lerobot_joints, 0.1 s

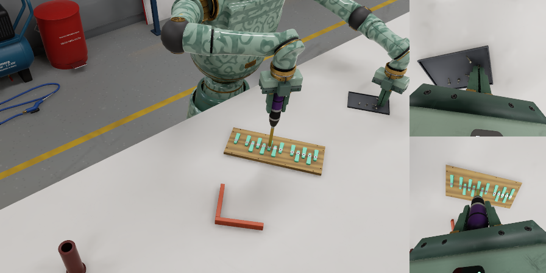R joints 122 48 -104 99 137 -107 113, 534 -253 943, -2 0 -100, 49 87 -1, 33. L joints 72 31 -54 74 101 -118 -8, 612 242 776, 1 -7 -100, 98 18 -1, 2. Torso joints 214. Base. Camera 1151 -998 1704, -58 45 -68, 61 79 1
{"right_j1.pos": 121.9, "right_j2.pos": 47.8, "right_j3.pos": -103.8, "right_j4.pos": 98.6, "right_j5.pos": 136.8, "right_j6.pos": -107.2, "right_j7.pos": 113.0, "right_grip.pos": 30, "left_j1.pos": 71.9, "left_j2.pos": 31.4, "left_j3.pos": -53.8, "left_j4.pos": 73.6, "left_j5.pos": 101.4, "left_j6.pos": -117.6, "left_j7.pos": -8.3, "left_grip.pos": 2, "t1.pos": 214.2, "forward.pos": 0.0, "left.pos": 0.0, "turn_left.pos": 0.0}

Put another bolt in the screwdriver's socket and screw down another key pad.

{"right_j1.pos": 121.6, "right_j2.pos": 47.8, "right_j3.pos": -103.8, "right_j4.pos": 98.7, "right_j5.pos": 136.5, "right_j6.pos": -106.9, "right_j7.pos": 112.8, "right_grip.pos": 21, "left_j1.pos": 71.9, "left_j2.pos": 31.3, "left_j3.pos": -53.7, "left_j4.pos": 73.4, "left_j5.pos": 101.3, "left_j6.pos": -117.6, "left_j7.pos": -8.4, "left_grip.pos": 0, "t1.pos": 214.0, "forward.pos": 0.0, "left.pos": 0.0, "turn_left.pos": 0.0}
